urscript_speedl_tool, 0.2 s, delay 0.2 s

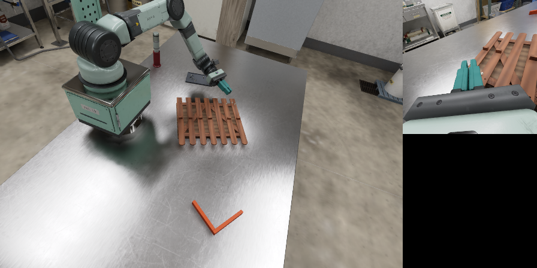R 223 694 907, 65 27 -71, -74 0 -67, 6. Camera 773, 9 75 65, 99 -12 0

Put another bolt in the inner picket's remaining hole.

speedl(in_tool([-0.049, 0.023, 0.016, -0.08, 0.05, 0.02]), a=5)
rq_move(255)
